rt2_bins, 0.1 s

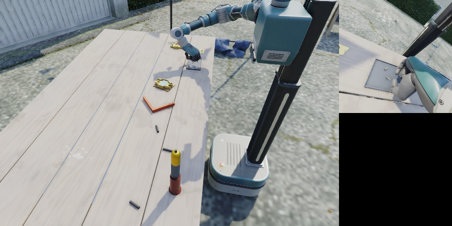R 411 -304 786, -3 -13 -99, -98 20 1, 6, tips 18 32 106, 18 62 108, 6 44 74, -10 40 66, -21 39 59. Base. Camera 310 1013 1538, 14 -71 -69, -98 -19 -1

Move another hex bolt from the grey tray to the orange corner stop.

0 128 128 128 128 128 128 239 128 128 128 128 128 128 128 128 128 128 128 128 128 128 128 128 128 128
